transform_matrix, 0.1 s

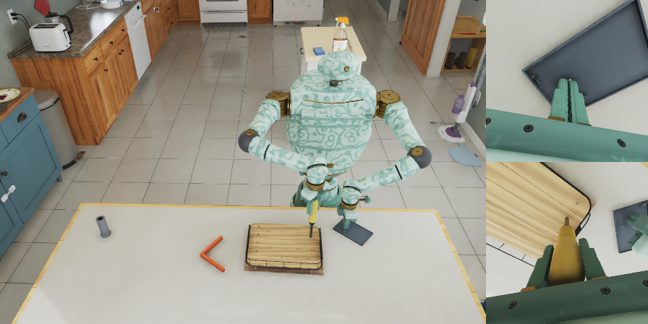R 496 -93 200, 0 1 -100, -71 70 1, 34. L 402 69 16, 0 0 -100, 100 9 0, 2. Base. Camera 1642 -248 1305, -79 -8 -60, -7 100 -4
right matrix: -0.705 -0.710 0.001 0.496 -0.710 0.704 0.009 -0.093 -0.007 0.005 -1.000 0.200; gripper: 0.034
left matrix: -0.092 0.996 0.001 0.402 0.996 0.092 0.002 0.069 0.002 0.001 -1.000 0.016; gripper: 0.002
base: 0.000 0.000 0.000

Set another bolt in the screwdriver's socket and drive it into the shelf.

right matrix: -0.704 -0.710 0.003 0.496 -0.710 0.704 0.003 -0.094 -0.004 0.000 -1.000 0.195; gripper: 0.000
left matrix: -0.095 0.995 0.000 0.402 0.995 0.095 0.002 0.069 0.002 0.000 -1.000 0.019; gripper: 0.001
